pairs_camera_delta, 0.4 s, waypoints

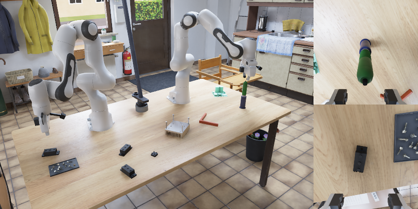R -604 141 1371, 4 91 41, 35 37 -86, 59. L 664 -201 1837, 3 91 41, 7 41 -91, 49. Camera 845, -3 -91 -41

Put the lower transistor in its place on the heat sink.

R: position x=-17 y=+100 z=+59 rotation rx=+0.4 ry=+8.9 rz=+4.5 grip=-3 | L: position x=+0 y=+0 z=+0
